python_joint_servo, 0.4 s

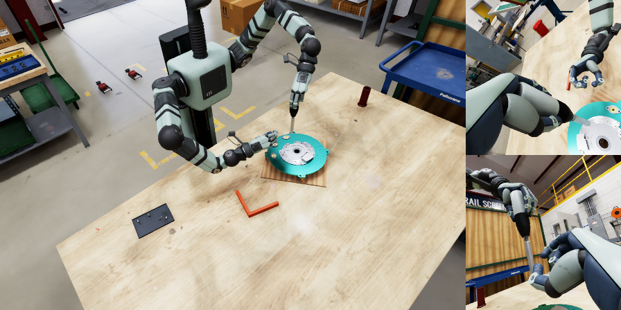R joints 94 33 36 98 -69 -3 -37, 500 2 202, -8 99 -8, 79 12 61, 4, tips 14 27 91, 15 52 91, 5 36 62, -9 34 56. L joints 152 16 21 87 -15 -46 -41, 533 75 321, -1 -7 -100, -47 88 -6, 27, tips 12 -19 104, 20 -59 105, 5 -58 105, -8 -36 47. Torso joints 637. Base. Camera 1077 -656 983, -55 42 -72, 66 75 -7
right.servo_j([1.638, 0.571, 0.631, 1.715, -1.209, -0.057, -0.641])
right.gripper.move(0.004)
right.move_thumb(0.014, 0.027, 0.091)
right.move_index(0.015, 0.052, 0.091)
right.move_middle(0.005, 0.036, 0.062)
right.move_ring(-0.009, 0.034, 0.056)
left.servo_j([2.653, 0.280, 0.370, 1.519, -0.254, -0.807, -0.723])
left.gripper.move(0.027)
left.move_thumb(0.012, -0.019, 0.104)
left.move_index(0.020, -0.059, 0.105)
left.move_middle(0.005, -0.058, 0.105)
left.move_ring(-0.008, -0.036, 0.047)
torso.move(0.637)
base.move(0.000, 0.000, 0.000)

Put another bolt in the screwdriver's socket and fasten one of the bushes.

right.servo_j([1.755, 0.591, 0.552, 1.723, -1.202, -0.171, -0.807])
right.move_middle(0.005, 0.037, 0.062)
left.servo_j([2.608, 0.293, 0.330, 1.488, -0.264, -0.817, -0.773])
left.gripper.move(0.012)
left.move_thumb(0.015, -0.049, 0.093)
left.move_index(0.018, -0.042, 0.100)
left.move_middle(0.005, -0.045, 0.100)
torso.move(0.630)
